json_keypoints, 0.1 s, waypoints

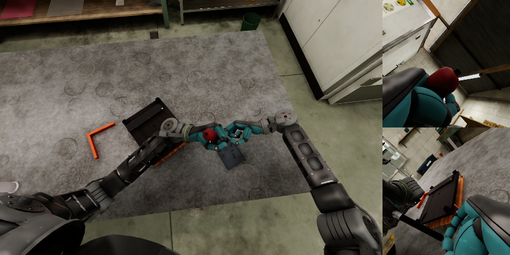R 430 -45 123, -91 32 -27, 39 89 -22, 0, tips 17 41 105, 19 54 107, 7 45 62, -10 43 56. L 341 -31 287, -54 -82 19, -77 39 -51, 0, tips 35 -62 104, 19 -36 71, 6 -35 70, -9 -32 64. Base. Camera 211 22 738, 33 14 -93, 40 -92 0
{"right": {"points": [538.5, -83.3, 155.4, 425.9, -53.5, 124.9, 433.6, -35.6, 120.4], "thumb": [17.0, 40.9, 105.1], "index": [19.0, 53.9, 107.0], "middle": [6.9, 44.7, 62.5], "ring": [-10.1, 42.8, 55.5]}, "left": {"points": [406.2, 67.5, 264.5, 333.5, -26.9, 282.0, 348.8, -34.7, 292.3], "thumb": [35.3, -61.5, 103.9], "index": [19.5, -35.7, 70.7], "middle": [5.7, -34.6, 70.0], "ring": [-9.2, -31.6, 63.8]}, "base": [0.0, 0.0, 0.000]}

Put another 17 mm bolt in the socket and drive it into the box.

{"right": {"points": [533.7, -92.7, 158.8, 425.2, -52.5, 125.5, 434.5, -35.2, 121.9], "thumb": [18.8, 45.8, 103.1], "index": [20.2, 47.8, 104.1], "middle": [6.9, 44.7, 62.4], "ring": [-10.1, 42.9, 55.5]}, "left": {"points": [407.0, 67.1, 264.7, 333.9, -26.9, 282.4, 349.2, -34.7, 292.6], "thumb": [34.7, -63.8, 102.7], "index": [21.0, -46.6, 56.7], "middle": [5.4, -42.7, 57.1], "ring": [-10.0, -42.1, 54.7]}, "base": [0.0, 0.1, 0.000]}
